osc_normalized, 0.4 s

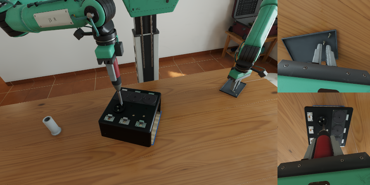R 503 -231 314, 0 1 -100, -97 26 0, 36. L 404 394 29, 0 0 -100, 27 -96 0, 11. Camera 963 -194 624, -74 7 -67, 16 98 -8

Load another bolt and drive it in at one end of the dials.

[0.000, 0.000, 0.000, 0.000, 0.000, 0.000, 0.99, 0.001, 0.004, -0.067, 0.000, 0.000, 0.000, 0.81]
